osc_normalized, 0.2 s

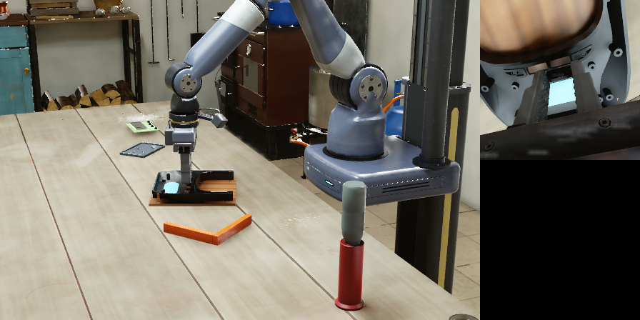R 504 8 48, -1 0 -100, 36 93 0, 26. Base. Camera 966 1583 604, -34 -89 -30, -94 35 -1

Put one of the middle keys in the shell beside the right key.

[0.004, 0.005, -0.024, 0.004, 0.009, 0.000, 0.58, 0.000, 0.000, 0.000]
